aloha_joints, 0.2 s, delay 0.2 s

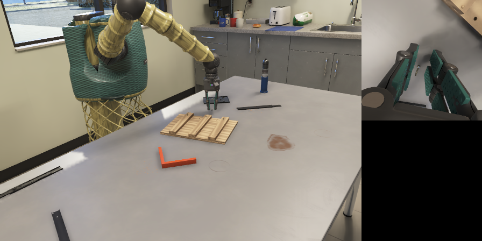R joints 134 43 25 116 -73 -53 -48, 656 -315 800, 0 -4 -100, -99 -13 0, 22. Torso joints 527. Base. Camera 831 -1718 1374, -22 88 -42, 98 21 -6
[2.339, 0.751, 0.439, 2.025, -1.272, -0.919, -0.841, 0.20, 0.527, 0.000, 0.000, 0.000]

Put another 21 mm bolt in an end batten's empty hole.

[2.324, 0.745, 0.435, 2.023, -1.279, -0.901, -0.826, 0.10, 0.527, 0.000, 0.000, 0.000]
